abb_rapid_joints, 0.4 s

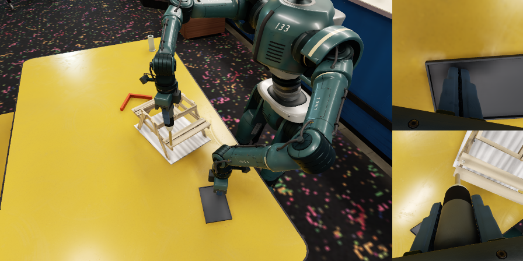R joints 98 4 -106 72 102 -78 101, 501 26 263, 1 0 -100, -58 -81 0, 36. L joints 73 45 -120 99 67 -52 -144, 382 235 15, 0 0 -100, 49 87 0, 2. Torso joints 478. Base. Camera 667 712 885, -26 -66 -70, -93 37 0
T_ROB_R: MoveAbsJ [97.7,4.1,-105.9,71.6,102.0,-78.2,100.6], vmax, fine, tool0;
T_ROB_R: g_MoveTo 35.5;
T_ROB_L: MoveAbsJ [72.6,45.0,-119.8,98.7,67.1,-51.8,-144.3], vmax, fine, tool0;
T_ROB_L: g_MoveTo 1.6;
Set_torso [477.6];
Set_base [0.0,0.0,0.0];

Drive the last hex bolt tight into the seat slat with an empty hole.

T_ROB_R: MoveAbsJ [97.4,4.3,-106.1,72.0,101.8,-77.8,100.9], vmax, fine, tool0;
T_ROB_R: g_MoveTo 0.0;
T_ROB_L: MoveAbsJ [75.5,49.5,-116.4,103.6,71.1,-55.9,-134.5], vmax, fine, tool0;
T_ROB_L: g_MoveTo 0.3;
Set_base [0.0,-0.1,0.0];
